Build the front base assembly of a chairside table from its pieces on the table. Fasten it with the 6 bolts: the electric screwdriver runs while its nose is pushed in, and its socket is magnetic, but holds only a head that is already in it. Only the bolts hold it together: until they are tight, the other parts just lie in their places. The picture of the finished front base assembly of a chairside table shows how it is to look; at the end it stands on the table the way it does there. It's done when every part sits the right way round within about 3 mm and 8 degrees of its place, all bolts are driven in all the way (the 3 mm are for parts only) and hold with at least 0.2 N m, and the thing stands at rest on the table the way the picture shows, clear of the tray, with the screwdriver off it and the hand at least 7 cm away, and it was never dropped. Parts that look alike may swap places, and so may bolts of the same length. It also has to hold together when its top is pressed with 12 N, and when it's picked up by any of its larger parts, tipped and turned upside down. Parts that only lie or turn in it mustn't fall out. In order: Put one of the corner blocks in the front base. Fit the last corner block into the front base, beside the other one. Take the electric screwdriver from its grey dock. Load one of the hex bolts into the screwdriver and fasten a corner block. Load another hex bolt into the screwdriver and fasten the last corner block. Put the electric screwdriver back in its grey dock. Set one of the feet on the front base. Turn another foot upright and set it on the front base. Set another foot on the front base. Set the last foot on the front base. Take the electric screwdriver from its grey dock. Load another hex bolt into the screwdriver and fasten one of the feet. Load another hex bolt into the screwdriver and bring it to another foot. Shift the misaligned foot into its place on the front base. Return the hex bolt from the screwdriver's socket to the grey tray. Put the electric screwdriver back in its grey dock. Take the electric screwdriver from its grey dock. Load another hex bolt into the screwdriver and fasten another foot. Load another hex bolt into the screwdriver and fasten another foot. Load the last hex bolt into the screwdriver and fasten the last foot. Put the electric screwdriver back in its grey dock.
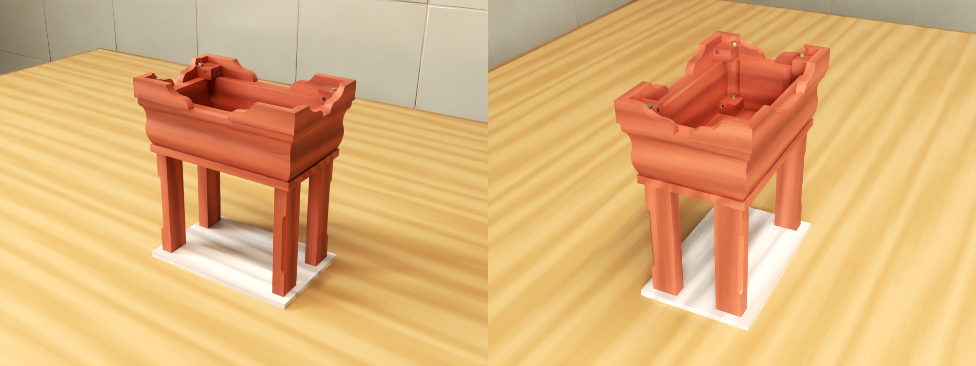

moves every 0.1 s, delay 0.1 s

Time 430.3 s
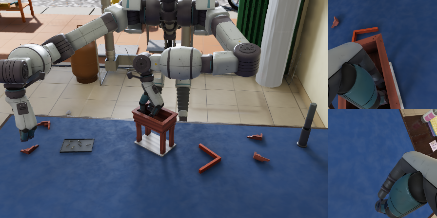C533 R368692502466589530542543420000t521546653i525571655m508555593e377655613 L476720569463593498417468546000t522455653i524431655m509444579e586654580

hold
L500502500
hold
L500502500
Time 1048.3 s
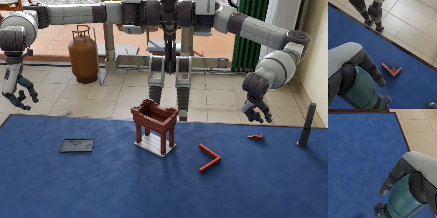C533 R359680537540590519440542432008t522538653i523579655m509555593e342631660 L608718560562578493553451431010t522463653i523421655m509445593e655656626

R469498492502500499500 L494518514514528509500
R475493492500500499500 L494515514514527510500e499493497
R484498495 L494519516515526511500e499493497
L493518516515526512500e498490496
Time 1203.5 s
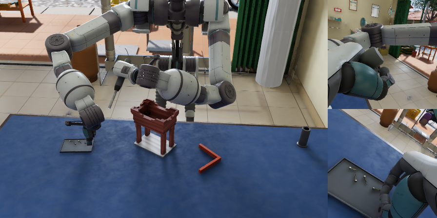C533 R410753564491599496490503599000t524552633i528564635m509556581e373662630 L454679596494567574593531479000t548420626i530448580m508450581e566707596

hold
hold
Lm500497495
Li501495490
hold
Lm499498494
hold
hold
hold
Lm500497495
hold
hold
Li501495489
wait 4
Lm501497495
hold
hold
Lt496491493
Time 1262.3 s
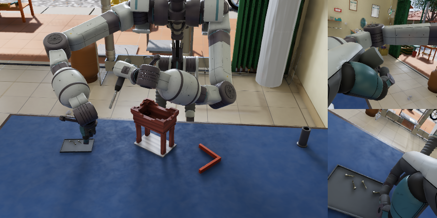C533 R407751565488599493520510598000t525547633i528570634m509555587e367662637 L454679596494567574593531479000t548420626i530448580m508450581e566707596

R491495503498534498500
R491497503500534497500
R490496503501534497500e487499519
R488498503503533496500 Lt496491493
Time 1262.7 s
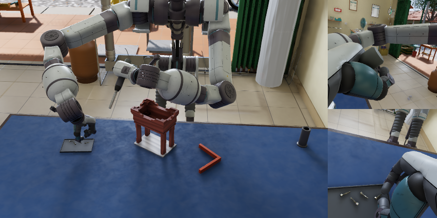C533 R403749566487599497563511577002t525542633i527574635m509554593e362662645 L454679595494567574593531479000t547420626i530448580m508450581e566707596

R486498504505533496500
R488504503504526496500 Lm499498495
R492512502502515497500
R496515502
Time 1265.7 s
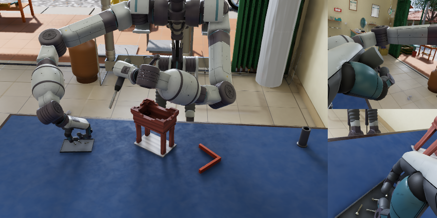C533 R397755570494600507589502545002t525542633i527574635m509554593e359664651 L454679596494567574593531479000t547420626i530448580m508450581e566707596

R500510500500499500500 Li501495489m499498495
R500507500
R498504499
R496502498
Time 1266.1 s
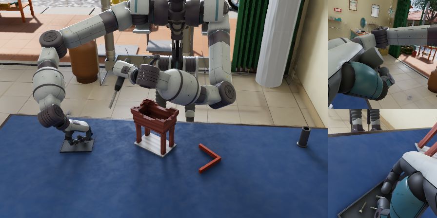C533 R397759570493599508589503546002t525542633i527574635m509554593e360666650 L454679596494567574593531479000t547420626i530448580m507450581e566707596

R494501496
R494500496 Lm500498495
R496501497
R498502500
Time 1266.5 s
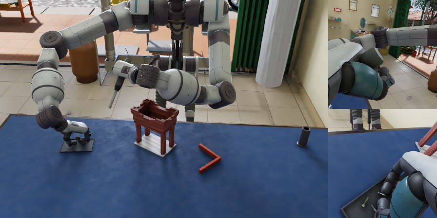C533 R394759568493599508589503546002t525542633i527574635m509554593e361666649 L454679596494567574593531479000t547420626i530448580m507450581e566707596

R500503501
R500505501
Rt499502500
Rt500503500i500499500m500500499
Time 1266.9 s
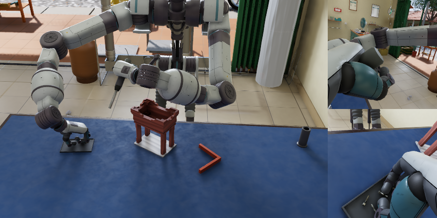C533 R394760568493600507589503546001t525542633i527573634m509554593e361666649 L454679596494567574593531479000t547420626i530448580m507450581e566707596

Rt500505499i500497499m500500497
Rt501507497i501494498m500499496 Lm501498495
R499504500t501507497i501494498m500500496
Rt501506498i501495499m500500496
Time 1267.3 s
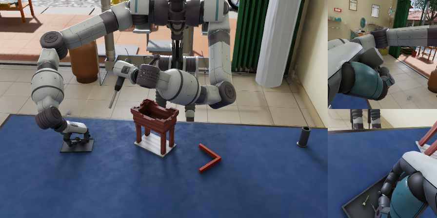C533 R394760568493599507589503546000t525548631i528569632m509554590e361667649 L454679596494567574593531479000t547420626i530448580m508450581e566707596

Rt500505499i500496500m500500496
Rt500503500i500497500m500500496 Lt497491493m500498495
Rt500504499i500496499m500500496
Rt500506498i501494498m500500496
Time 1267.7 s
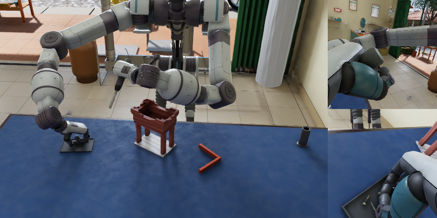C533 R394760568493599507589503546000t525550631i528568633m509554585e361667649 L454679596494567574593531479000t548420625i530448580m508450581e566707596

Rm500500496
Rm500500497
Rm500501497
Lm499498495
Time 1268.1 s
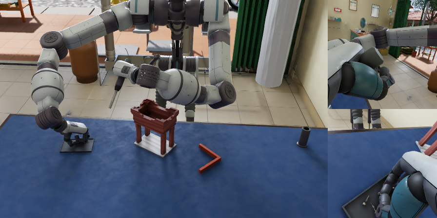C533 R394760568493599508589503546000t525550631i528567633m509554580e361667649 L454679596494567574593531479000t548420625i530448580m508450581e566707596

R499501500m500501499
R499499500 Lt496491494
R500496501t500507497i501493497
R500493501t501507497 Lm500498495
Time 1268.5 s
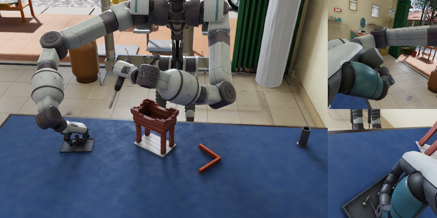C533 R394760568493599508589503546000t525551632i528567634m509556579e360666649 L454679596494567574593531479000t548420626i530448580m507450581e566707596

R500490501
R500489500t501507497i501492496
R500489500
R499488500
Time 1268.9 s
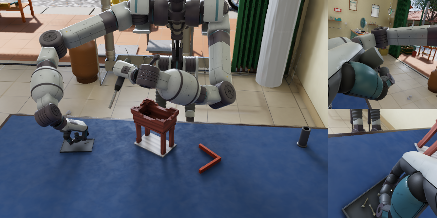C533 R394756569493600507589503546000t524551632i528567634m509556579e360665650 L454679596494567574593531479000t548420626i530448580m507450581e566707596

R499492501t501508496
R500496501
hold
Lm501498495
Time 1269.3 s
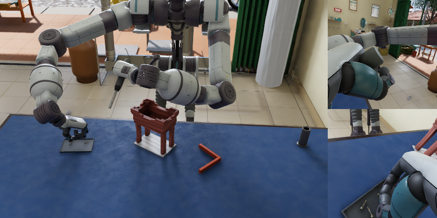C533 R394753569493599507589503546000t524551632i528567634m509556579e359664651 L454679596494567574593531479000t548420626i530448580m507450581e566707596

hold
Ri502492495
hold
Lm500498495
hold
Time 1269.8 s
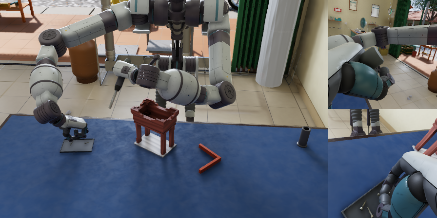C533 R394753569493599507589503546000t524551632i528567634m509556579e359664651 L454679596494567574593531479000t548420626i530448580m508450581e566707596

hold
hold
hold
hold
Lm499498495
Rt502508496
hold
hold
hold
Lm500498495
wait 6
Lm501498495
hold
hold
hold
hold
Lm500498495
hold
hold
hold
R503493498501501500500e501495496 Lm499498495
R507484495503504500500
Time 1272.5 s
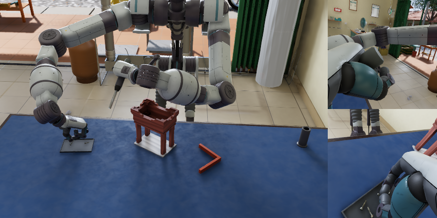C533 R394752569493599508589502546000t524551632i529567634m509556579e359664650 L454679596494567574593531479000t548420626i530448580m508450581e566707596

R511478492506507501500t502507497
R514478491509509501500
R516478489510511501500i501491495
R517479488511512501500
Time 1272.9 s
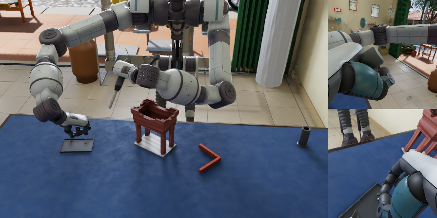C533 R400743565494598519594499535000t524551632i528567635m509556579e362662645 L454679596494567574593531479000t548420626i530448580m507450581e566707596

R516481488512512501500 Lm500499495
R516484489512512502500t503508496e512497480
R514485489512512502500
R514485489512512502500
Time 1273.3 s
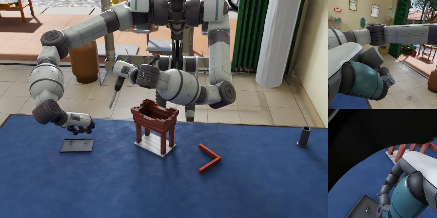C533 R406736561497593536598497518000t524551633i528566635m509556579e366661638 L454679596494567574593531479000t548420626i530448580m507450580e566707596

R513486489512512502500
R513487490513511502500 Lm501498495
R514487490513511502500 Lt495491493
R514487490514511502500
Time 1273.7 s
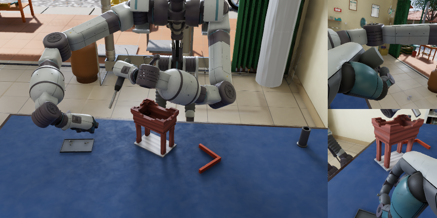C533 R412730558502585553600497501000t524551633i528566635m509556579e371662631 L454679596494567574593531479000t548420626i530448580m508450580e566707596

R514487490514511503500 Lm500498495
R513486491514511503500e513497485
R513486491514511503500
R513486491515510503500
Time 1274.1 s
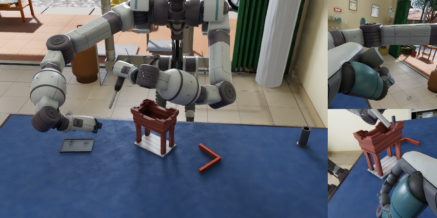C533 R417723554509573568599502485000t525551633i528566635m509556579e377661625 L454679596494567574593531479000t547420626i530448580m508450580e566707596

R515487491516510503500 Lt496491493
R516484490516510503500
R517482489516510504500
R517482489517510504500
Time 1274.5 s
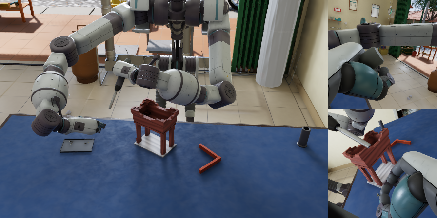C533 R424717551517556581595511472000t525551633i528566635m509556579e383662619 L454679596494567574593531479000t547420625i530448580m508450580e566707596

R518482489516509504500e515496486
R518482489515508503500
R517483489512506503500 Lm499498495
R514486491509505502500
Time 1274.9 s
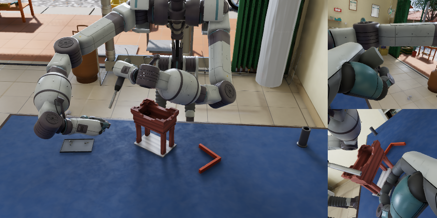C533 R432709546524539589591522465000t525551633i528566635m509556579e389660613 L454679596494567574593531479000t547420625i530448580m508450580e566707596

R509490494506503501500
hold
R501500500 Lm500498495
Lt496491494
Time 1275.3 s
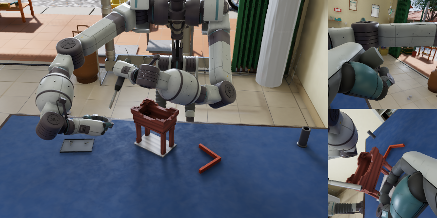C533 R434706545527534590590525464000t525551633i528566635m509556579e391660612 L454679596494567574593531479000t547420625i530448580m507450580e566707596

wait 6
Lm501497495
hold
hold
hold
hold
Lm500498495
hold
Rt503507497
hold
hold
hold
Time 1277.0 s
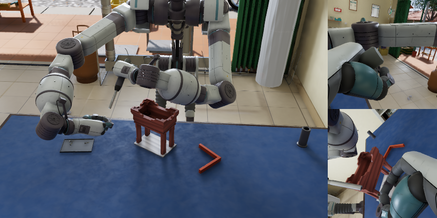C533 R434706545527534590590525464000t525551633i528566635m509556579e391660612 L454679596494567574593531479000t547420626i530448580m508450581e566707596

Lt497491493m499498495
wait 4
Ri502491494 Lt496491493
Rt502507497 Lm500498495
hold
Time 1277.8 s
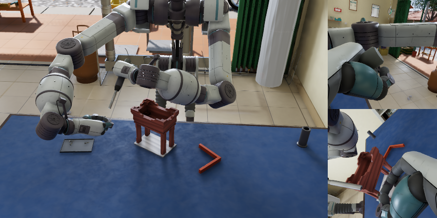C533 R434706545527534590590525464000t526551633i528566635m509556579e391660612 L454679596494567574593531479000t548420625i530448580m507450580e566707596

hold
hold
hold
Lm501498495
Rt501507497
hold
hold
hold
hold
Lm500498495
hold
hold
hold
Lm499498495
hold
Lt496492494
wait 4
Lm500498496
hold
hold
Lm501498495
hold
hold
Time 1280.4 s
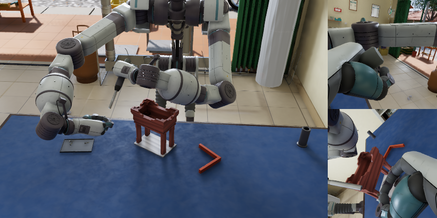C533 R434706545527534590590525464000t526551633i529566635m509556579e391660612 L454679596494567574593531479000t548420625i530448580m507450581e566707596

hold
Lm500498495
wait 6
Lm499498495
hold
hold
hold
Lm500498495
hold
Lt496491494
hold
hold
hold
hold
Ri501491493
Lm501498495
Rt501506497i502492494
Rt500503499i501495496m500500501
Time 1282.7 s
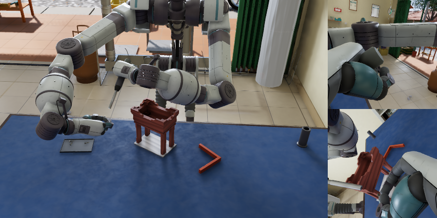C533 R434706545527534590590525464000t525551633i528566635m509556579e391660612 L454679596494567574593531479000t548420626i530448580m508450581e566707596

Rt500501499i501497498m500499503
Rm500499505
Rm500499505
Rm500500504 Lm500498495
